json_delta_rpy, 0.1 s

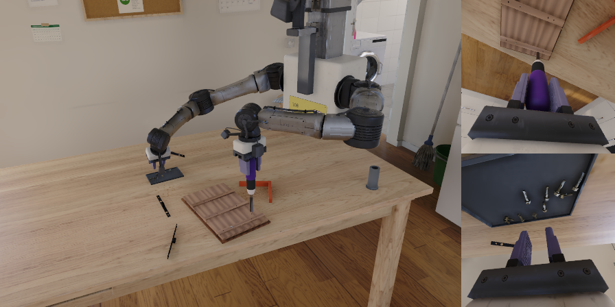R 634 -373 47, -9 -49 -87, 99 -17 0, 28. L 557 188 220, 1 1 -100, -100 -3 -1, 35. Base. Camera 1201 984 763, -52 -73 -43, -80 60 -4

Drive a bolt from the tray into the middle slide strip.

{"left": {"position": {"x": 0.0, "y": -0.1, "z": -2.1}, "grip": 0.02}}
